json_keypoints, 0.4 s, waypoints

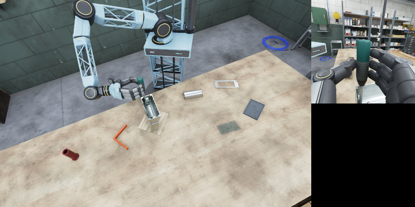R 577 -26 316, -31 95 1, 95 31 0, 25, tips 0 -26 175, 30 23 178, 0 22 178, -30 23 178. Base. Camera 1110 251 970, -53 -20 -82, -21 97 -10
{"arm": {"points": [614.7, -139.7, 314.1, 555.7, -32.8, 315.9, 598.5, -18.7, 315.9], "thumb": [0.0, -25.9, 175.5], "index": [30.3, 22.6, 178.1], "middle": [0.0, 22.4, 178.4], "ring": [-30.3, 22.5, 177.8]}, "base": [0.0, 0.0, 0.000]}

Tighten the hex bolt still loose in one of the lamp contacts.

{"arm": {"points": [614.2, -138.2, 337.2, 562.2, -29.1, 338.9, 591.1, -19.5, 338.9], "thumb": [0.0, -2.9, 166.9], "index": [30.3, 8.8, 173.9], "middle": [0.0, 6.3, 173.0], "ring": [-30.3, 9.2, 172.8]}}
